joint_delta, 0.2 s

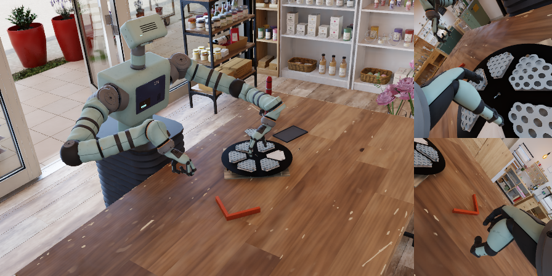R joints 46 74 -30 124 81 -86 72, 504 -260 147, 0 0 -100, 98 18 0, 18, tips 14 18 91, 14 60 92, 5 36 62. L joints 65 40 -40 66 128 -102 -42, 569 155 64, -1 1 -100, 21 98 1, 81, tips 12 10 103, 18 -88 105, 4 -90 105. Torso joints 190. Base. Camera 1389 -1215 1007, -55 68 -48, 80 59 -7

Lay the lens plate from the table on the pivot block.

R500500500500500500500501t500500500i500500500m500500500 L505505500505508494509500t500500500i500500500m500500500 B500500500
